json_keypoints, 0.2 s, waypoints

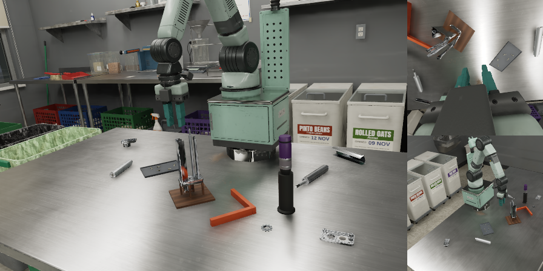R 339 -106 218, -3 0 -100, 7 -100 0, 31. Camera 1164 505 480, -81 -50 -29, -50 86 -9
{"arm": {"points": [343.1, -105.8, 337.6, 337.6, -80.3, 217.7, 340.9, -131.2, 217.5]}}

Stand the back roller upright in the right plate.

{"arm": {"points": [329.5, -151.8, 316.7, 322.6, -127.0, 196.8, 326.8, -177.8, 196.8]}}
